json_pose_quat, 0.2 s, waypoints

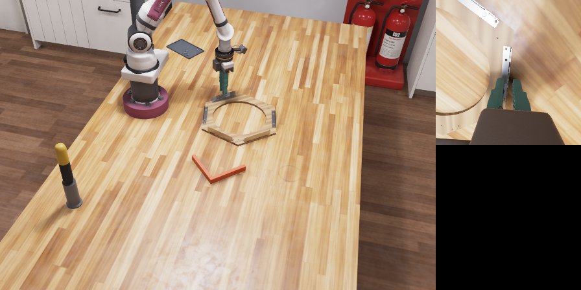R 273 118 49, 1 0 -100, -65 76 0, 12. Camera 603 -1361 1107, -17 73 -66, 97 25 2
{"arm": {"position": [0.273, 0.118, 0.049], "rotation": [0.003, -0.347, 0.938, 0.000], "gripper": 0.012}}

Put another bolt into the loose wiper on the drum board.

{"arm": {"position": [0.273, 0.118, 0.050], "rotation": [0.001, -0.347, 0.938, 0.000]}}
